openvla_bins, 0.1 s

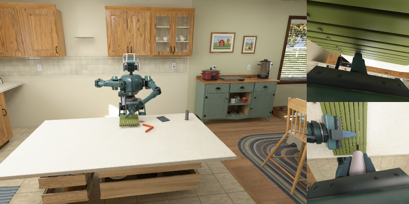R -329 4 2111, -1 96 28, -95 8 -31, 33. L -299 163 2103, -74 64 19, 1 29 -96, 0. Base. Camera 1568, 0 -96 -29

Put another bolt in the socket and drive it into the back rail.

129 126 127 128 128 128 3 128 128 128 128 128 128 0 128 128 128
